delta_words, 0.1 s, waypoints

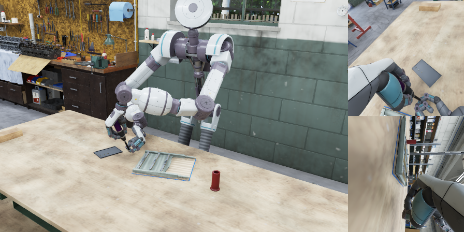R -246 810 1669, -58 53 -62, 63 -18 -75, 0, tips 24 50 133, 28 65 135, 9 55 82. L -286 683 1632, 31 90 30, 84 -41 36, 23, tips 21 -30 153, 34 -72 154, 8 -75 154. Base. Camera 1608, 1 33 94, 100 -3 0

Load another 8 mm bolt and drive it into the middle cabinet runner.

R right 0 tipaway 0t500503498i501497498m500500501 L left 2 up 9 near 3 tipnear 3 ccw 8 tipright 2 close 15t504464488i496517493m500517492 B500500500
